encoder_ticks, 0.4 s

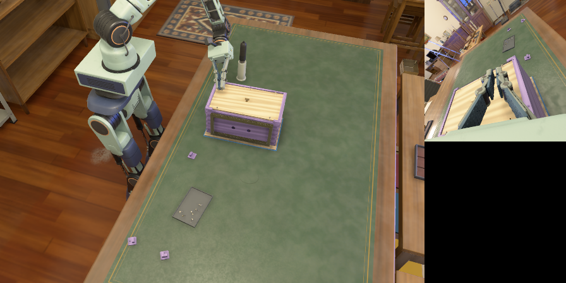R joints -58 57 -10 105 -47 75 4, 409 101 971, 27 -89 -35, -91 -13 -39, 7. Torso joints 448. Base. Camera 738 -1001 2000, -20 60 -77, 95 31 -1
1393,2701,1934,3239,1511,2896,2095,7,448,0,0,2048

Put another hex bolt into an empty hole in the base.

1363,2848,1984,3024,1512,3108,1850,6,448,0,0,2048
